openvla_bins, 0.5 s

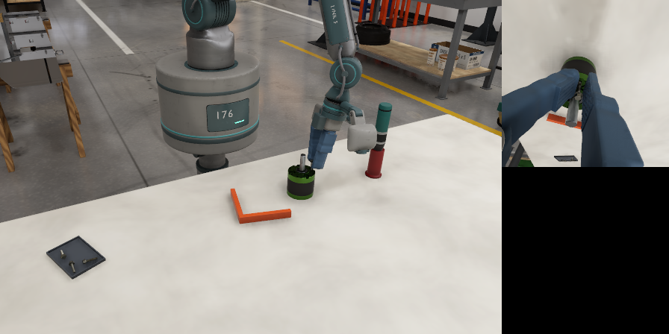R 177 -10 1112, -22 89 39, 34 45 -83, 10. Base. Camera 635, 1 -87 -50

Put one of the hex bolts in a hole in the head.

128 130 129 128 128 128 21 128 128 128
